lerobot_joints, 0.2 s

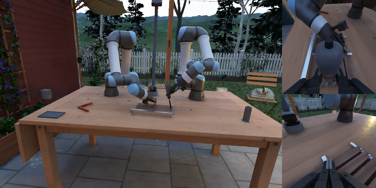R joints 22 28 114 101 43 41, 329 23 46, -68 52 -52, 61 80 1, 0. L joints -2 -3 132 121 47 -103, 424 134 148, -9 -68 -73, -99 13 0, 29. Camera 1563 51 470, -95 -11 -28, -12 99 1
{"right_j1.pos": 22.0, "right_j2.pos": 27.5, "right_j3.pos": 113.7, "right_j4.pos": 101.4, "right_j5.pos": 43.0, "right_j6.pos": 41.0, "right_grip.pos": 0, "left_j1.pos": -2.0, "left_j2.pos": -2.6, "left_j3.pos": 132.0, "left_j4.pos": 120.7, "left_j5.pos": 47.1, "left_j6.pos": -102.9, "left_grip.pos": 34}

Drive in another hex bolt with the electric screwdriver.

{"right_j1.pos": 22.1, "right_j2.pos": 27.7, "right_j3.pos": 113.9, "right_j4.pos": 102.1, "right_j5.pos": 43.2, "right_j6.pos": 41.4, "right_grip.pos": 0, "left_j1.pos": -2.3, "left_j2.pos": -2.1, "left_j3.pos": 132.2, "left_j4.pos": 121.2, "left_j5.pos": 47.2, "left_j6.pos": -103.3, "left_grip.pos": 0}
